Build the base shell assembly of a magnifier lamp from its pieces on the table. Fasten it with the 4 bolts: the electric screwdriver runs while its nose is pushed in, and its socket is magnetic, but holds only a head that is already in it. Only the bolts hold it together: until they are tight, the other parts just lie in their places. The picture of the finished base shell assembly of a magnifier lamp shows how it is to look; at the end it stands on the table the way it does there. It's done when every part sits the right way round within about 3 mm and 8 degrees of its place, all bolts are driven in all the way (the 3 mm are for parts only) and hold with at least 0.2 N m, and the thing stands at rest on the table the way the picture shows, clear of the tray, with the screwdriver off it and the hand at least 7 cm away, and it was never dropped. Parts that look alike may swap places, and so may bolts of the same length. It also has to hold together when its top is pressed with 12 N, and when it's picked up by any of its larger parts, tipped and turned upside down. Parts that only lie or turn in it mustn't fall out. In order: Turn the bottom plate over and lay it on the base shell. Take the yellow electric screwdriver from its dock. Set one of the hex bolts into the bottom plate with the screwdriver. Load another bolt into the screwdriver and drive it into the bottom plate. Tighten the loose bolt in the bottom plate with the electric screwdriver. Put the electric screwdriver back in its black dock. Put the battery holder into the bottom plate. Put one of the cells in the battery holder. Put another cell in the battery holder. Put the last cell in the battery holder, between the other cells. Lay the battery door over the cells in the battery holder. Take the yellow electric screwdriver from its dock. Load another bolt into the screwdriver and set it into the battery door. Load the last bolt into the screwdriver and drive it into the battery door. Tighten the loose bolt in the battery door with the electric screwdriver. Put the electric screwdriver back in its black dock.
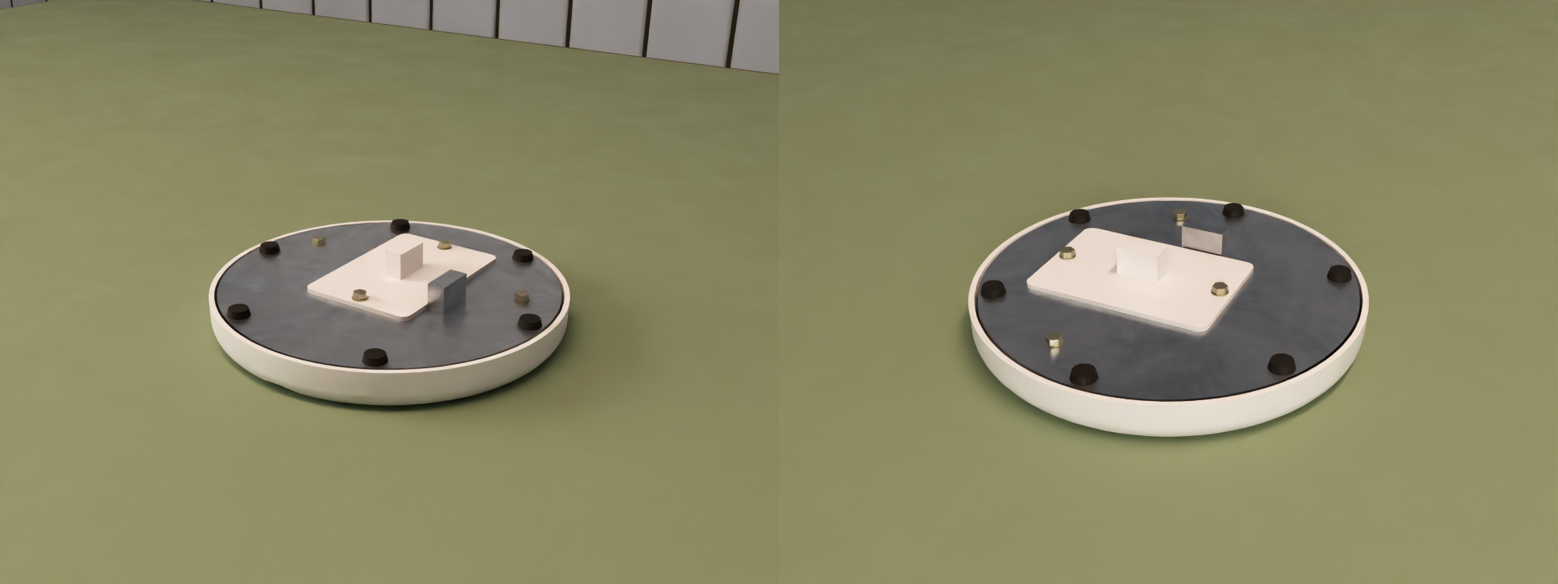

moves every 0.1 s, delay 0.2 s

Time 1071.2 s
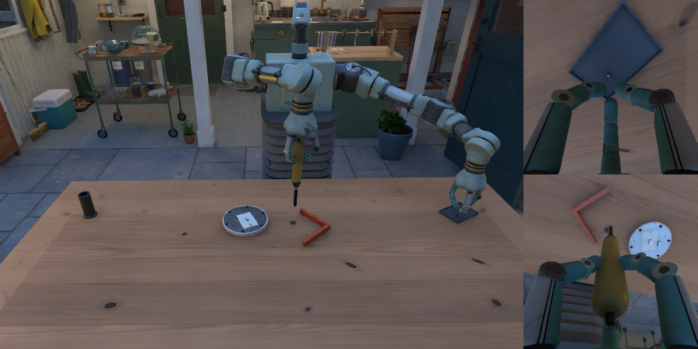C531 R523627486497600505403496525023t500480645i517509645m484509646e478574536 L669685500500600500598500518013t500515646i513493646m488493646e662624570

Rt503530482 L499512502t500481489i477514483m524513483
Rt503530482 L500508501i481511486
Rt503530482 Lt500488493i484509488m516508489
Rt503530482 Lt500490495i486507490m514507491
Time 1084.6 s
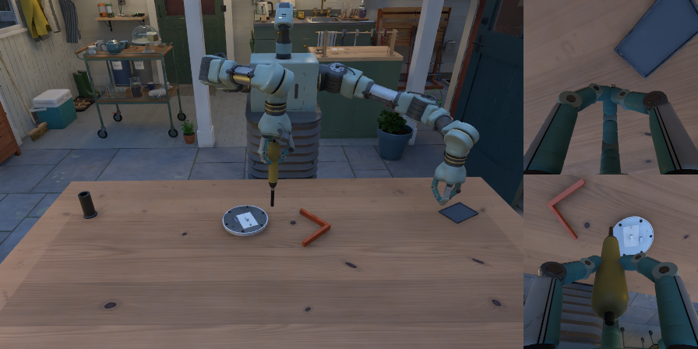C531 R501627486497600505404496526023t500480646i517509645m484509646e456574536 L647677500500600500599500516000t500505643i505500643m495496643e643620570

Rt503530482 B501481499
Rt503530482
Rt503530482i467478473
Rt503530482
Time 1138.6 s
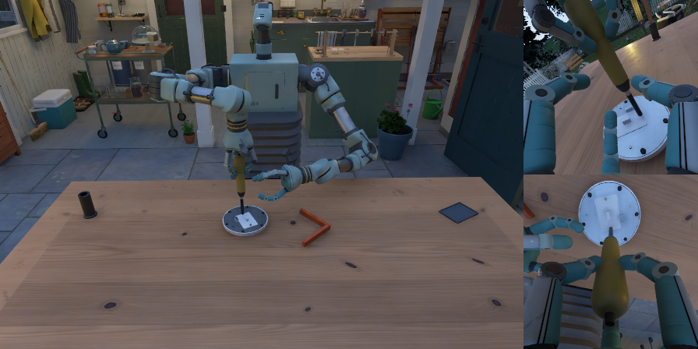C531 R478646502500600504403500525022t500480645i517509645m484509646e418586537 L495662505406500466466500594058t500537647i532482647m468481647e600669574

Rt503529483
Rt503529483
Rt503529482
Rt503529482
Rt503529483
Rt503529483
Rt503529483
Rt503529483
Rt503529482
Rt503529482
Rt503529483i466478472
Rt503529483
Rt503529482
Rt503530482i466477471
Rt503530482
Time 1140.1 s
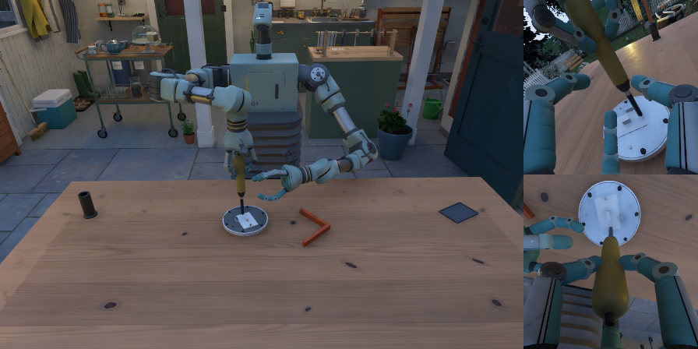C531 R478646502500600504403499526022t500480645i517509645m484509646e418586537 L495662505406500466466500594058t500537647i532482647m468481647e600669574

Rt503529482
Rt503529483i467477472
Rt503529482
Rt503529482i467477471
Rt503530482
Rt503529482
Rt503529483i467477472
Rt503529483
Rt503529482
Rt503529482
Rt503529482
Rt503529482
Rt503529482
Rt503529483
Rt503529483
Rt503529483
Rt503529482
Rt503529482
Rt503529483
Rt503529483
Rt503529483
Rt503529482
Rt503529482
Rt503529483
Rt503529483
Rt503529483
Rt503529483
Rt503529482
Rt503529482
Rt502529483
Rt502529483m528483480
Rt502529483
Rt502529483
Rt502529482
Rt502529482
R500499501t502529483
R500500501t502529483
Rt502529483
R499501501t502529482
R499502501t502529482i467476471
Rt502529482
R499503501t502529483i467476472
Rt502529483
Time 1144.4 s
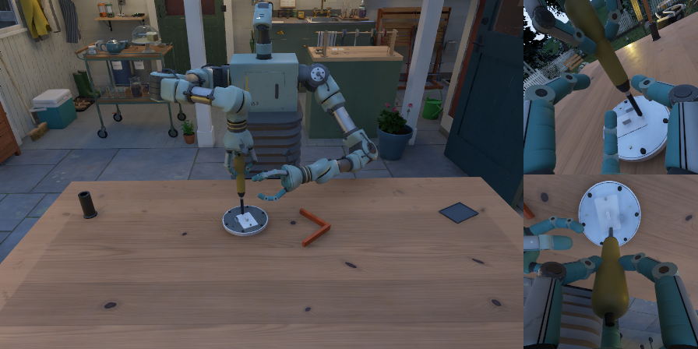C531 R478647502501600504403500525022t500480645i517509645m484509646e418586537 L495661505406500466466500594058t500537647i532482647m468481647e600669574

R500503501t502529483
Rt502529483
R500503501t502529483i468477472
Rt502529483
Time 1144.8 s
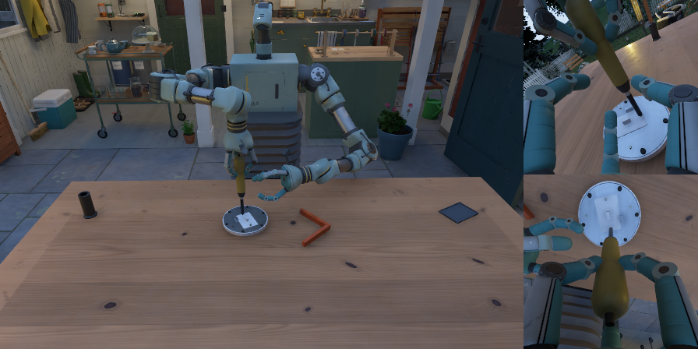C531 R478647502501600504403500526022t500480645i517509645m484509646e418586536 L495661505406500466466500594058t500537647i532482647m468481647e600669574

Rt502529483i467477472
Rt502529483i468477473
Rt502529483
R499502502t502529483
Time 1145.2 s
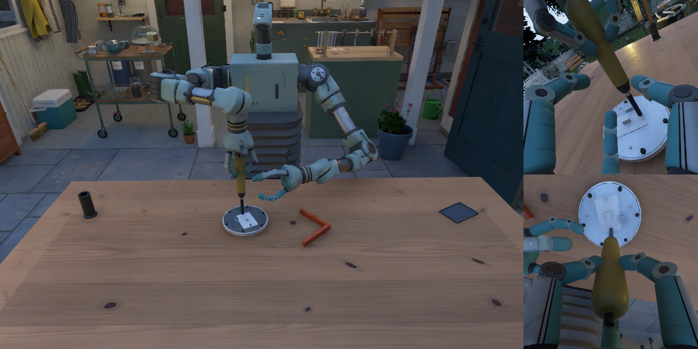C531 R478647502501600504403500526022t500480645i517509645m484509646e418586536 L495662505406500466466500594058t500537647i532482647m468481647e600669574

Rt503529483
Rt503529483
Rt503529483
Rt503529483
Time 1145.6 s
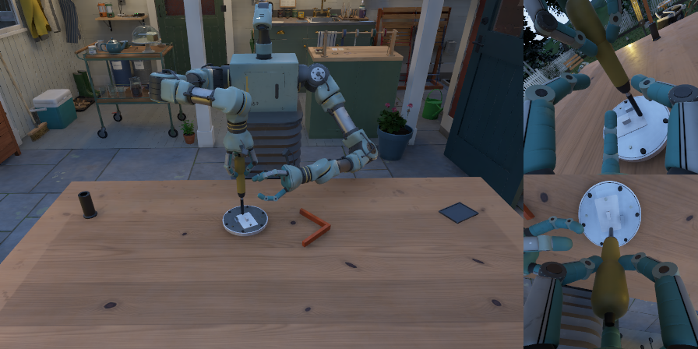C531 R478647502501600504403500526022t500480645i517509645m485509646e418586536 L495661505406500466466500594058t500537647i532482647m468481647e600669574

Rt503529483
Rt503529483
Rt503529483
Rt503529483
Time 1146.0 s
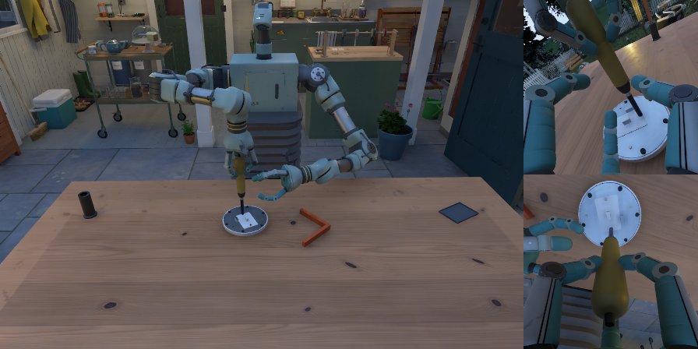C531 R478647502501600504403500526022t500480645i517509645m485509646e418586536 L495661505406500466466500594058t500537647i532482647m468481647e600669574

Rt503529483
Rt503529483
Rt503529483
Rt503529483
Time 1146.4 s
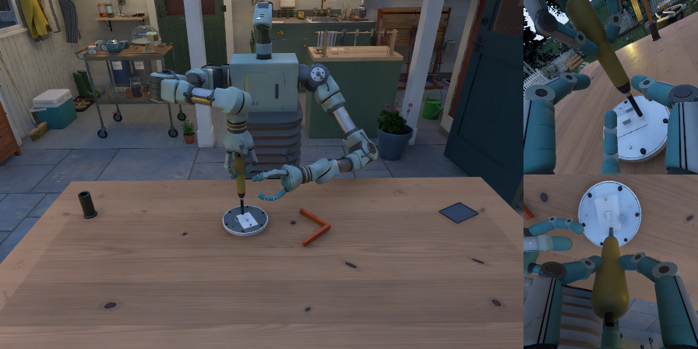C531 R478647502501600504403500526022t500480645i517509645m485509646e418586536 L495661505406500466466500594058t500537647i532482647m468481647e600669574

Rt503529483
Rt503529483
Rt503529483
Rt503529483
Rt503529483
Rt503529483
Rt503529483
Rt503529483
Rt503529483
Rt503529483
Rt503529483
Rt503529483i468478473
Rt503529483
Rt503529483
Rt503529483
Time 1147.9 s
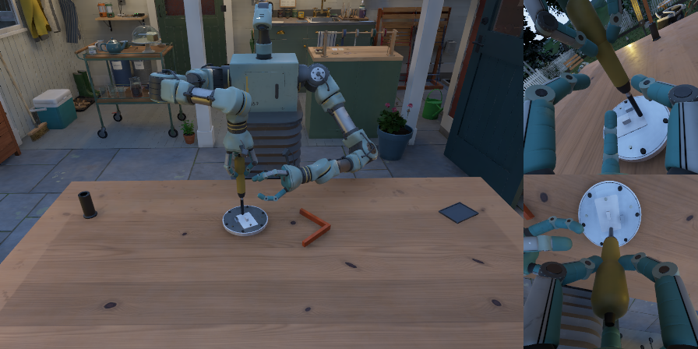C531 R478647502501600504403500526022t500480645i517509645m484509646e418586536 L495661505406500466466500594058t500537647i532482647m468481647e600669574

Rt503529483
Rt503529483
Rt503529483
Rt503529483
Rt503529483
Rt503529483
Rt503529483
Rt503529483
Rt503529483
Rt503529483
Rt503529483
Rt503529483
Rt503529483
Rt503529483
Rt503529483
Rt503529483
Rt503529483
Rt503529483
Rt503529483
Rt503529483
Rt503529483
Rt503529483m527482480
Rt503529483
Rt503529483i467478473
Rt503529483i467477472
Rt503529483
Rt503529483m528483480
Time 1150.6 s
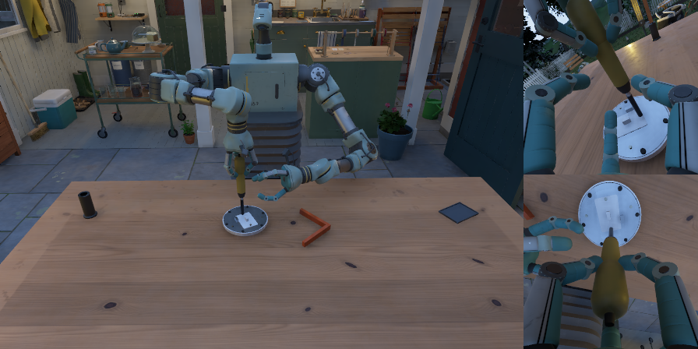C531 R478647502501600504403500526022t500480645i517509645m484509646e418586536 L495661505406500466466500594058t500537647i532482647m468481647e600669574

Rt503529483
Rt503529483
Rt503529483i468477473
Rt503529483
Rt503529483
Rt503529483
Rt503529483
Rt503529483 L496499500
Rt503529482 L492499498
Rt503529482 L485499496
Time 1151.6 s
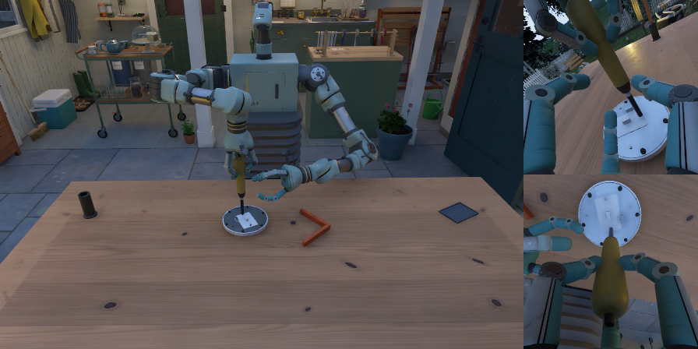C531 R478647502501600504403500526022t500480645i517509645m484509646e418586536 L495661505406500466466500594058t500537647i532482647m468481647e600669574

Rt503529483 L480499494
Rt503529483 L476499493
Rt503529483 L475499492
Rt503529482 L477499493
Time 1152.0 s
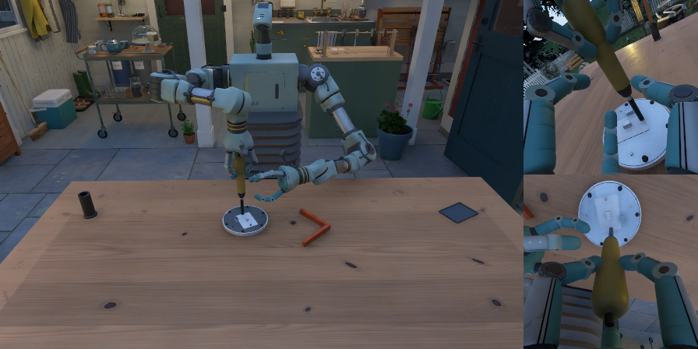C531 R478647502501600504403500526022t500480645i517509645m484509646e418586536 L491662504406500466466500594058t500537647i532482647m468481647e597669572

Rt503529482 L481499494
Rt503529482 L486499497
Rt503529483 L490498498
Rt503529483 L493498500
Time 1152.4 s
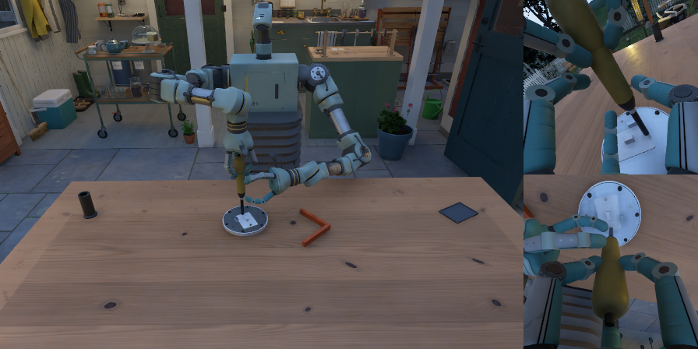C531 R478647502501600504403500526022t500480645i517509645m484509646e418586536 L483662501406500466466500594058t500537647i532482647m468481647e591669568

Rt503529483
Rt503529483
Rt503529483 Lt500496500i497501500m503502500
Rt503529483 Lt500495500i496502500m505503500
